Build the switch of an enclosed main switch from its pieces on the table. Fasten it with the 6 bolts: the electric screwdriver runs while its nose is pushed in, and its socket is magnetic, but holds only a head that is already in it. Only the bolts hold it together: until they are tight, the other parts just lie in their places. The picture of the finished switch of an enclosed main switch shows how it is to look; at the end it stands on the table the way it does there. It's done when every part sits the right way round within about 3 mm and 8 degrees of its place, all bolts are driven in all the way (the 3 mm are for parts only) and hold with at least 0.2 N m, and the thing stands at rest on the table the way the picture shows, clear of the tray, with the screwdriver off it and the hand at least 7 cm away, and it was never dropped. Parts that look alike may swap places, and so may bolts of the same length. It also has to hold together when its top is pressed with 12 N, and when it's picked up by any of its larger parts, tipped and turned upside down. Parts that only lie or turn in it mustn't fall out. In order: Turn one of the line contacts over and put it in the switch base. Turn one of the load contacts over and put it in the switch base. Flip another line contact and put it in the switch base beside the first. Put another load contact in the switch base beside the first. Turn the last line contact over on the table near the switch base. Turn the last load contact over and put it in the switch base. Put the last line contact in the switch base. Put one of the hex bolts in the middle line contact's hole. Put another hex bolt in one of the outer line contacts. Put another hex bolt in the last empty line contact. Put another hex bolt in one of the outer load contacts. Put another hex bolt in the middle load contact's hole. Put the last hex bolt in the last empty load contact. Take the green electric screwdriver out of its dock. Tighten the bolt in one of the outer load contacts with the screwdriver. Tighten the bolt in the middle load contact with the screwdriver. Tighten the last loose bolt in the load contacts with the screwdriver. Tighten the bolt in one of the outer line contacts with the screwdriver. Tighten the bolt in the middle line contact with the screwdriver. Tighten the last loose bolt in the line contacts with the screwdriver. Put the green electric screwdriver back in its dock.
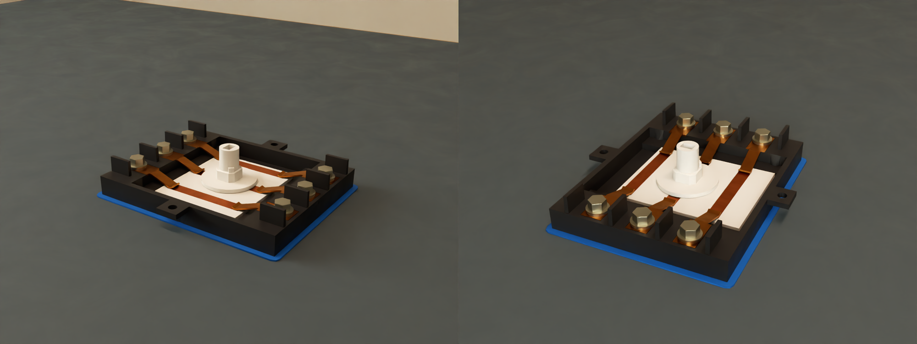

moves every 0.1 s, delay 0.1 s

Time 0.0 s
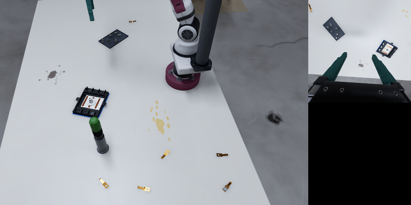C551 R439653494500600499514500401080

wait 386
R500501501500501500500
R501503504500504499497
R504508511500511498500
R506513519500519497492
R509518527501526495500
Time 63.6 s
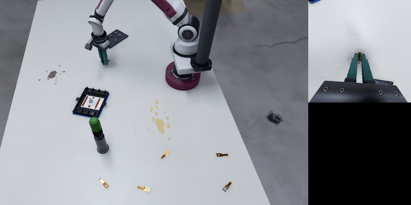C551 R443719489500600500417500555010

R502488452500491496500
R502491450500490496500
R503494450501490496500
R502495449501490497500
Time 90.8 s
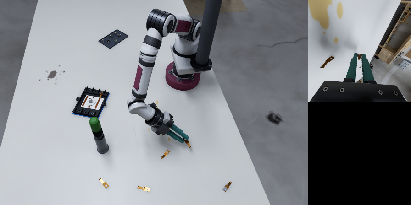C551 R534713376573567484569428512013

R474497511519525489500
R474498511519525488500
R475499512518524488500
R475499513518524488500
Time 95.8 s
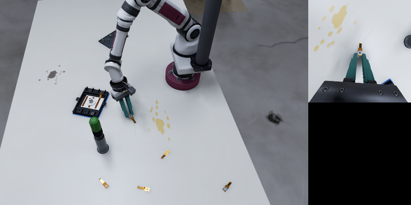C551 R479724412516597480421500438014

R499502500513500511500
R500502500510501509500
R500502500507501506500
R499502500504500503500
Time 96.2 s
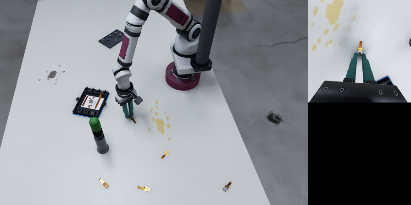C551 R478725412503600495421499438014

R500501500502500501514
R500500501500501500511
hold
R500500500
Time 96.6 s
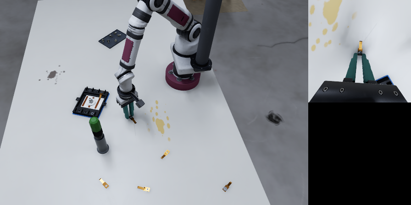C551 R478725412500600499421500439024

hold
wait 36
R501500498500499500503
R504499495
R508497491500499500493
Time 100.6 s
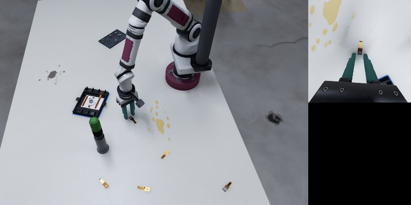C551 R479725412500600499421500439027

R510497488500499500500
R510499487500499500488
R509501489
R507502492
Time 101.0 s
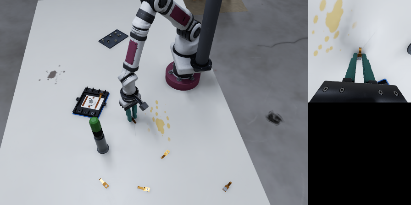C551 R483725407500600499422500437015

R504503496
hold
R500501500
hold
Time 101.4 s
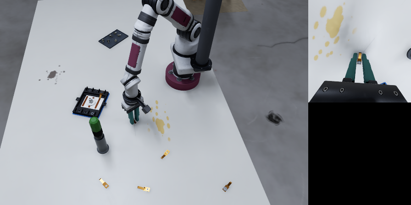C551 R484726405500600499422500437015

hold
R500500500500500500485
hold
hold
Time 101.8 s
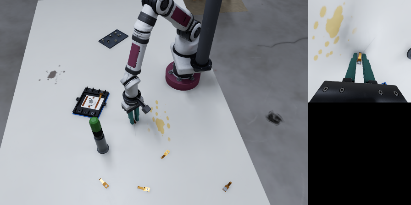C551 R484726405500600499422500437009

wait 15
R500499499
R500498499
R499493500500498500500
R497489501500496500500
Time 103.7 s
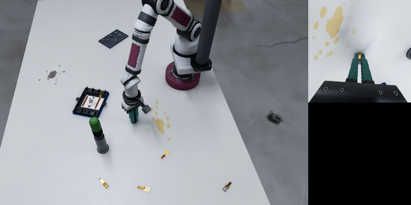C551 R484725405500600499422500437007

R492487503500489500500
R486486505499482500500
R482488506499476500500
R479490507499471500500
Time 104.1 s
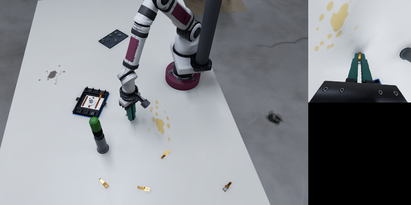C551 R480719406501600497436498423007

R478492507499469500500
R478493507499468501500
R478495507499468501500
R478495508499468501500
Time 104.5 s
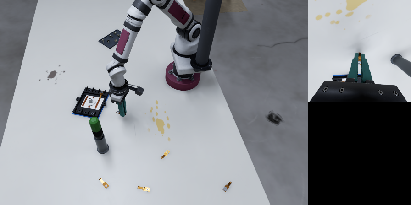C551 R471716409502600496477496403007

R477495508498468501500
R477496507498468501500
R478497507498468501500
R478498508498468502500
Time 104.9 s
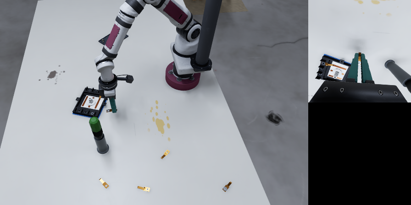C551 R461714412503600494525493403007

R478499507497468502500
R478499507497468502500
R478500507497468503500
R478500508497468503500
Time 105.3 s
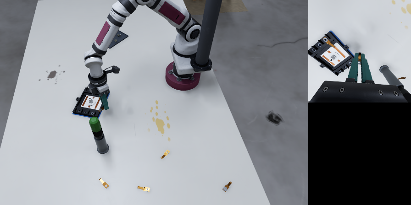C551 R452713415504600491566491426007

R479502508497468503500
R480503507497469503500
R483508506498475503500
R488512504498481503500
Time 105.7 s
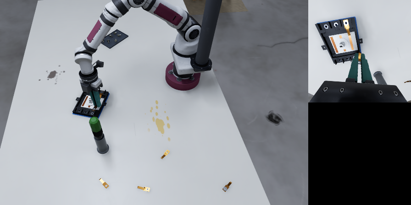C551 R443714418505599489593491463007

R493514502499489502500
R497513501500495501500
R499509500
R500505500
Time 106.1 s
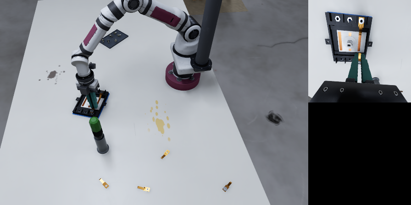C551 R441720419504599488597493477007

hold
hold
R500500500
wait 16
R500501500
R500503501
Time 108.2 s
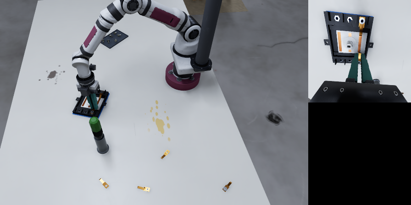C551 R441721419504599488597493477007

R500504501499500500500
R500504501
R500504500
R500503500
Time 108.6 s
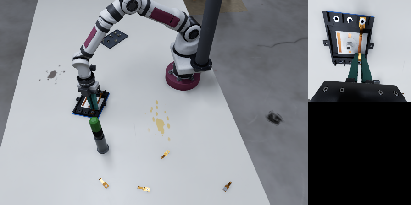C551 R441722419504599488597493477007

R500502500
R499501500
R499501499
R498501499
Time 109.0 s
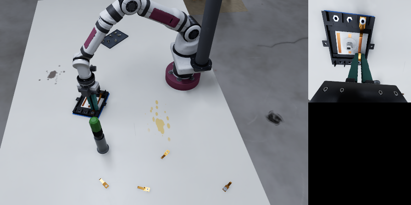C551 R440723419504599487597493477007

hold
R499501499501500501500
R499501499501500503500
R499501499501500504500
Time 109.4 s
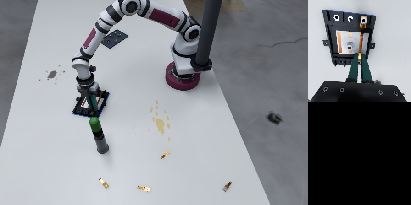C551 R440723418503599488597494477007

R500500500501500504500
R500500500501499503500
hold
R500500500500500501500
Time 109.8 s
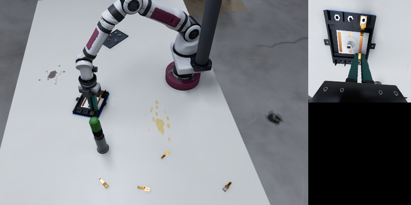C551 R440723418498599489597499477007

R500500500500500501514
R500500500500500500507
hold
hold
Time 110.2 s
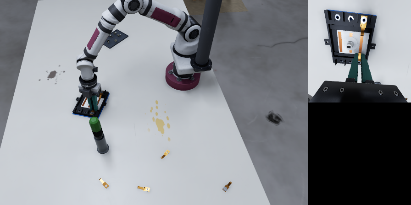C551 R440723418498599489597500477015

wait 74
R500499500
R500495500
R500489500
R503482499500501500500
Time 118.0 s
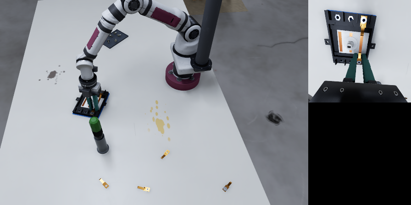C551 R440722418498599489597500477014

R507476496500503499500
R514472491500506499504
R523470484501509498500
R529471478501513497500
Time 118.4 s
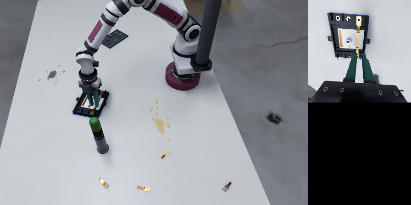C551 R444711416497599489596500471017

R532473473501516496500
R534476469501518495500
R535479465501519495500
R534483463502521496500
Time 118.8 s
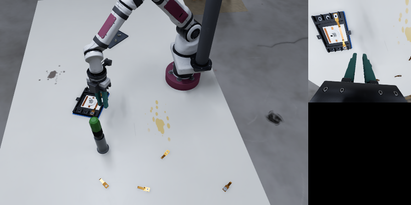C551 R458700404500600491586496449018

R533486461502522496500
R532491459502522496505
R531495457502523496500
R530499455502523497500
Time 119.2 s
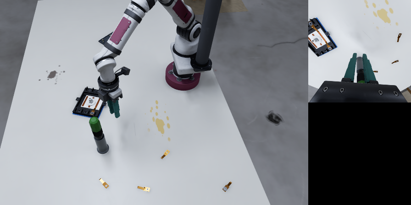C551 R472694387503600495565495424023

R529504455503523498500
R527508453502523499500
R525512453502523499500
R523516454501523500500
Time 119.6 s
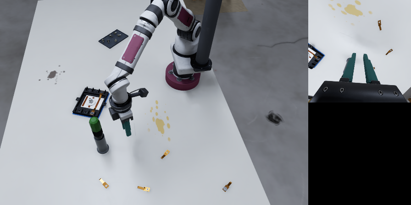C551 R483696368504600499536498407023

R522519453500522501500
R520521454499521501500
R519524454498521501500
R518527456496520501505
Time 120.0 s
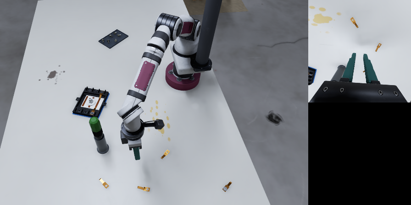C551 R491703351503600501509500400023

R516530458495518501500
R512530465495514501500
R508527475496510501497
R505519484497506501500
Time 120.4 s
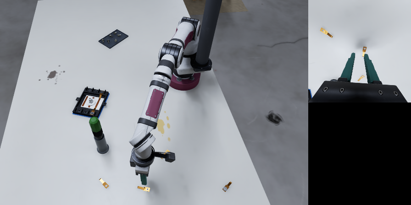C551 R498716334501600496481497402028

R502511492
hold
R500502498
hold
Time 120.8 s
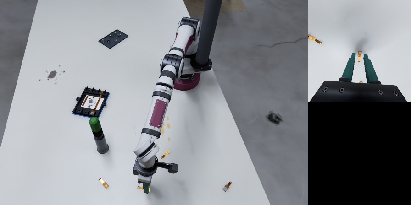C551 R499720331500600495478495403025

hold
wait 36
R500500500500500500503
R500502500
R499505500500500500496
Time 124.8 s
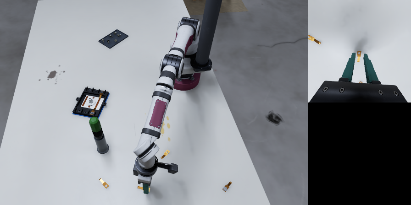C551 R499720331500600494478494403028

R499509500500500500496
R499511500
R500510500500500500496
R500507500500500500496
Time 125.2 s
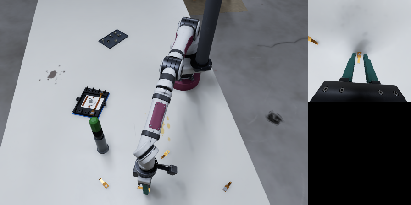C551 R499723331500600494478495403024

R500504500
R500502500
hold
R500500500499500500496
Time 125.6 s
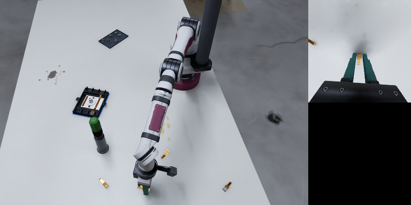C551 R499725331500600494478495403020

R500500500
R500500500500500500496
hold
R500500500500500500497
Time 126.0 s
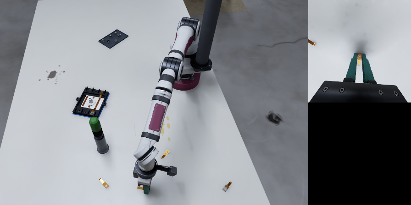C551 R499725331500600494478494403014

hold
R500500500500500500497
R500500500500500500497
R500500500500500500497
R500500500500500500497
R500500500500500500497
R500500500500500500497
R500500500500500500506
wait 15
R500499500
R500498500
R500496501
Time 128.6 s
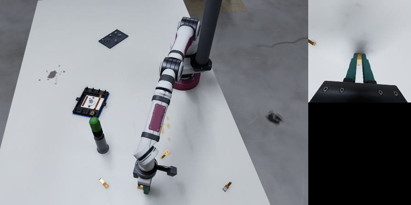C551 R499725331500600494478494403014

R500492504501500500500
R499488511503502499500
R497487524505504499500
R496488536506505498500
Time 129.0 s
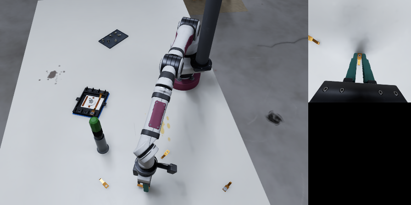C551 R499722334501600496476496403014

R496490547508507498500
R495492553508509498500
R494494555507510499500
R492496555506511499500
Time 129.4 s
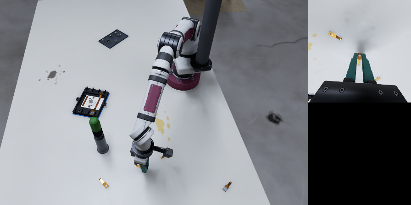C551 R496718354503600504466504406014

R490497554505513499500
R489497553504514500500
R487499552502516501500
R484501552501518501500
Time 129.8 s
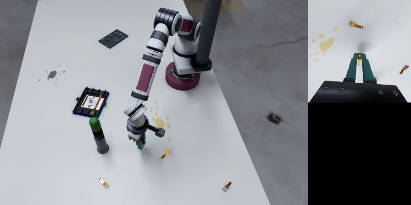C551 R492717377505600507448508415014

R481502549499520502500
R476504546498522503500
R471506542497524504500
R467508536496524505500
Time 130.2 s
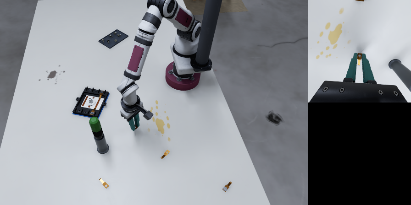C551 R483718397504600502425504434014

R465510529496521506500
R469510521496517505500
R478510512497512504500
R488510505499506503500
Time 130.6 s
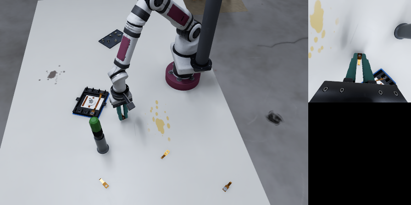C551 R471721408498600496410496456014

R495509502500502502500
R498506501
R499503500
hold
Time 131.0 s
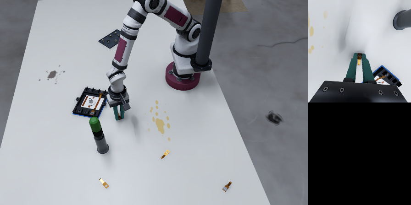C551 R468725409495600495408494461014

R500501500
R500501500500500500514
R500500500500500500510
hold
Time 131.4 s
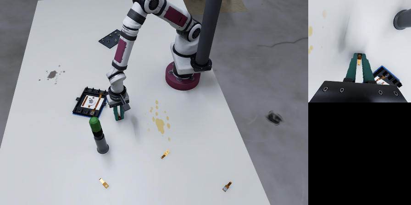C551 R468725409495600495408494461020

hold
hold
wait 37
R501498500
R501495499501500499500
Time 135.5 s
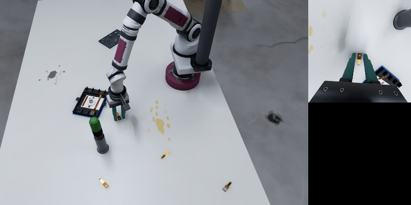C551 R468725409495600495408494461024

R501491499502500499500
R501489499508500500500
R502488500514499500500
R501490502520499503500
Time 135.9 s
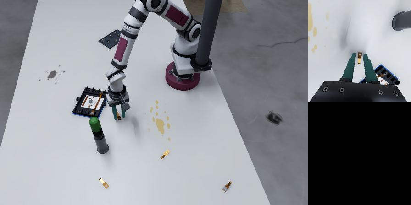C551 R469721409496600503408497460024

R499493503524500507500
R497496501521500510500
R497500500515500509500
R498502500508500506500
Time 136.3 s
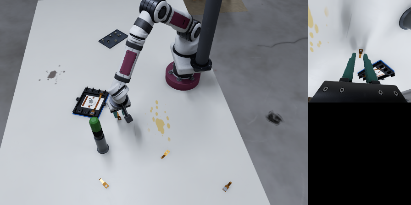C551 R468719409487594533408501460024

R499503500503500502500
R500502500501500500500
hold
hold
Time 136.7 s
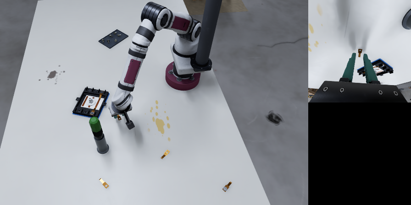C551 R468719410484591538408500460024

hold
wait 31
R500502500
R499505500500500500503
R499508500
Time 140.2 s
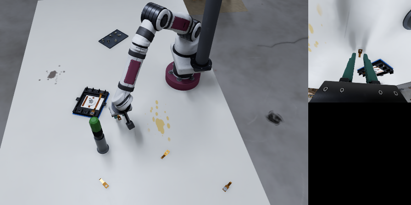C551 R468720410484591537408500460024

R499509500
R499509500500501500495
R500507500
R500504500
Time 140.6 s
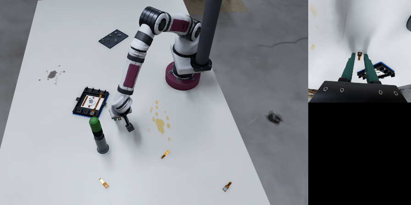C551 R468724410484591538408500461026

hold
hold
R500500500500499500479
hold
